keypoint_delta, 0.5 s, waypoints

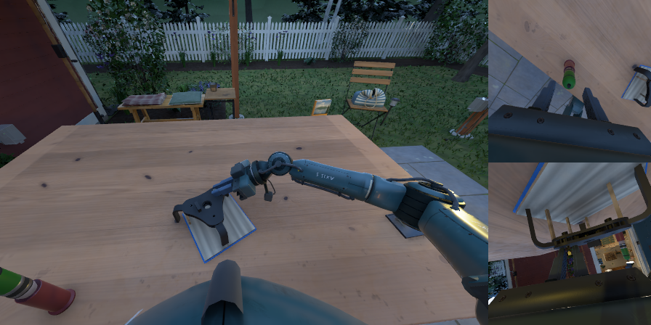R -83 409 341, -87 50 -2, -1 -6 -100, 13. L -422 265 94, 0 100 0, 83 0 55, 52. Base. Head -5 41. Camera 504, 0 66 75, 100 0 0

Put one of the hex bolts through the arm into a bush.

R500500500500501511500499490 B500500500
